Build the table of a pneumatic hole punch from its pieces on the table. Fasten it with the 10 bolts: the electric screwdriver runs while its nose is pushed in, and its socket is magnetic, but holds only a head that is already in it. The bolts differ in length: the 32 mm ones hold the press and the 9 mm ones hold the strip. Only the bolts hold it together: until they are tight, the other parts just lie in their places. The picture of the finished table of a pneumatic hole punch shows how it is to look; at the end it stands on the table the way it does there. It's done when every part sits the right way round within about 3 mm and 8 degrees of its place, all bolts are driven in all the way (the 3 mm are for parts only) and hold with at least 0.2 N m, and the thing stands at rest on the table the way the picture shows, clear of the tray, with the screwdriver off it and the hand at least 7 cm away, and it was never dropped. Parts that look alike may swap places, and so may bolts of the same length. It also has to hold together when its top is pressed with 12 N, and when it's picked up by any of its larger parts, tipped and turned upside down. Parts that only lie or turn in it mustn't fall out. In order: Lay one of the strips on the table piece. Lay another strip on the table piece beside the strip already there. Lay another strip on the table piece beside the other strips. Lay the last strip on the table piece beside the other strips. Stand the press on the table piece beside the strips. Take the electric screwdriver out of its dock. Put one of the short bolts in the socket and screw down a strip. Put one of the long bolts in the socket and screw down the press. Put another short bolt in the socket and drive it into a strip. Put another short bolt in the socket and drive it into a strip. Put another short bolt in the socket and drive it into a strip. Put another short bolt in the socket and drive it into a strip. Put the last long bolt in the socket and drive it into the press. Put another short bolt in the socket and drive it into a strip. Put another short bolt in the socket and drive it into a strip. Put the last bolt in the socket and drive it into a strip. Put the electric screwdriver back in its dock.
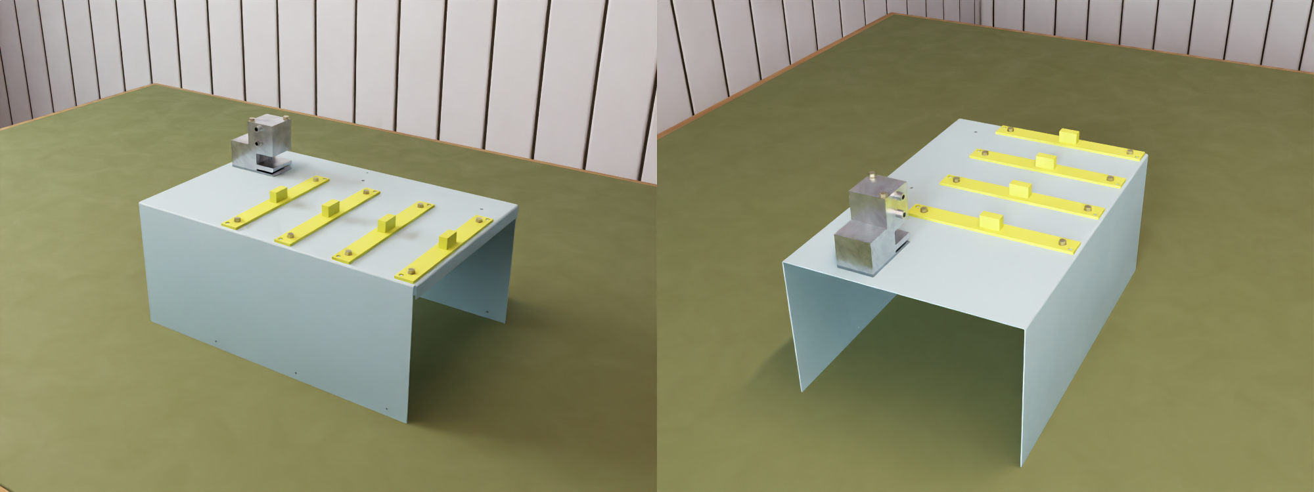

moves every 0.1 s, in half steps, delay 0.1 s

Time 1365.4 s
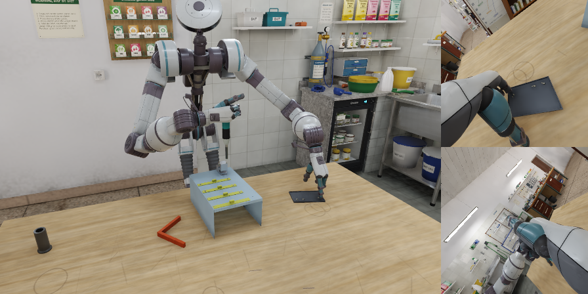C522 R519576572560498580580497440000t584618598i532550583m507549583e392636613 L612675569494598518466481592075t521507653i521377655m508445593e610614698

L490502505
L488502507
L487500509
L489500511
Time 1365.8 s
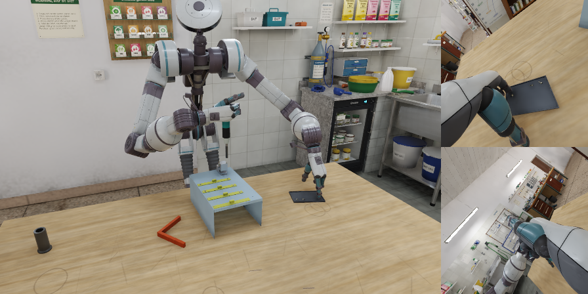C522 R519575572560497580580497440000t584618598i532550583m507549583e392636612 L610675570494598518466481592075t521507653i521377655m508445593e610614699

R500500500 L494496508
L498488504
L506480498
L516476497
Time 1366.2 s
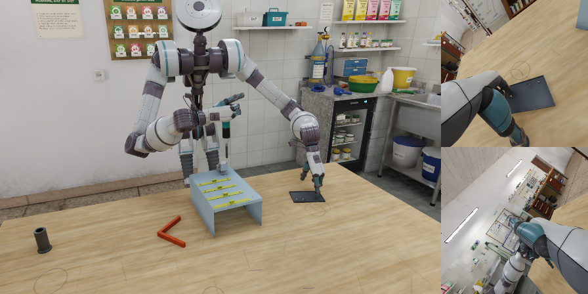C522 R519575572560497580580497440000t584618598i532550583m507549583e392636612 L609673571494598518466481592075t521507653i521377655m508445593e610614701

L520478497
L514486499
L506496498
hold
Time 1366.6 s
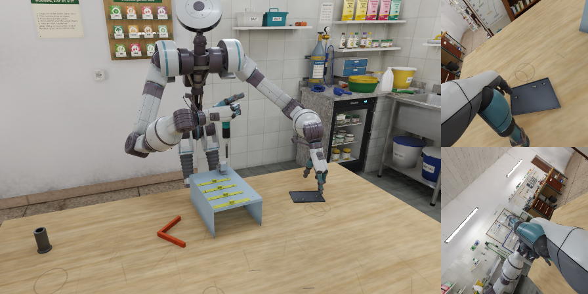C522 R519575572560497580580497440000t584618598i532550583m507549583e392636612 L612670571493598518466481592075t521507653i521377655m508445593e612612700

L500500500
hold
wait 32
L500498500498500500500
L500496498
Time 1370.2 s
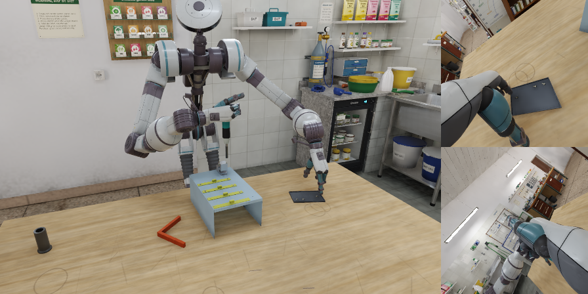C522 R519575572560497580580497440000t584618598i532550583m507549583e392636612 L612670570494598518466481592075t521507653i521377655m508445593e612612700

L502496496498502500500t500498500i500503500
L504494494496504502500t500494500i500507500
L506490494494504502500t500492500i500509500
R500498500 L510488495492504502500t500490500i500509500
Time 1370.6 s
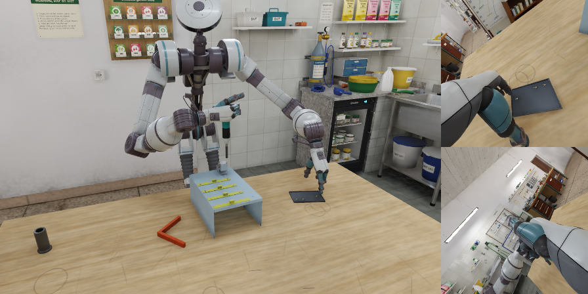C522 R519575572560497580580497440000t584618598i532550583m507549583e392636613 L613669570494598516467482593070t522504654i522381655m508445593e612612700

L510488493492506502500t500490500i500509500
L512488493492506502500t500490500i500510497
L511488491492506502500t500491496i500511491
L510488493492506502500t501491490i502510486
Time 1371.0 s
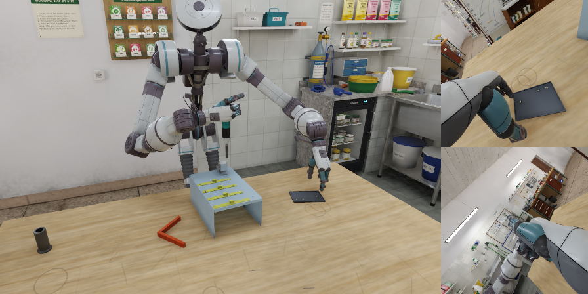C522 R519575572560497580580497440000t584618598i532550583m507549583e392636612 L615667568493599511471487595051t522492654i522395654m508445593e613611701

L510492493492506502500t502491485i503508484
L510496493492506500500t502493486i503508490
L508502492492506500500t501493490i501509496
L508506494492506502500t500492494i501510499
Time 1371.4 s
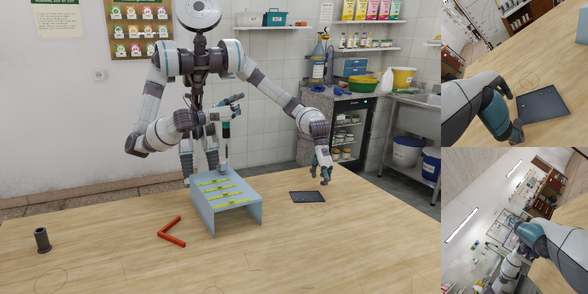C522 R519575572560497580580497440000t584618598i532550583m507549583e392636612 L617665566493600506475492597031t524479639i525408636m508445593e614611702

L508512494494506502500t500491497i501510500
L506516494494504502500t500492499i501510500
L506516492494504502500t500494500i501510500
L508516494494504502500t500493500i501505500
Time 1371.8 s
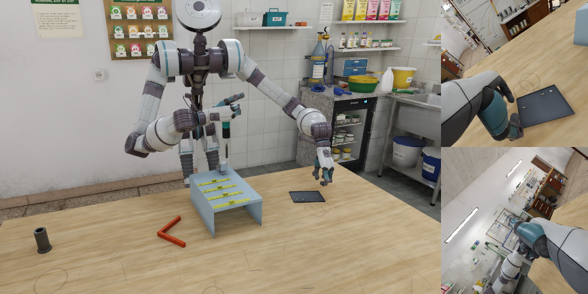C522 R519575572560497580580497440000t584618598i532550583m507549583e392636612 L618667564492600502479496598015t524469633i526421636m508445593e613611703

L506516494494504500500t500492500i500504500
L506516494494504500500t500491500i500502500
L506518494494504500500t500503499i500502499
L506518494492504502500t501497497i502508496m500500498
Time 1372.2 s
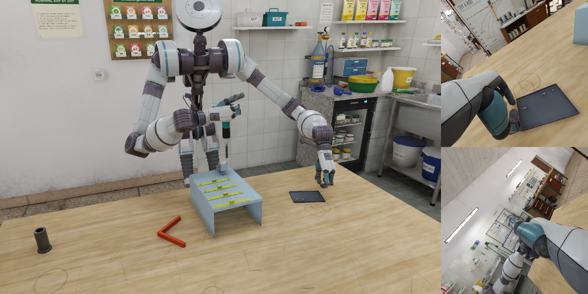C522 R519575572560497580580497440000t584618598i532550583m507549583e392636612 L620670563492600499482500598002t524459633i527428636m508445593e613612703

L502522494494504502500t502489494i503514493m500501496
L504522496494504500500t502481491i503518490
L504522496496504500500t502486494i502511494m500500496
L504524498t499501503i498491505m500499503e500502500
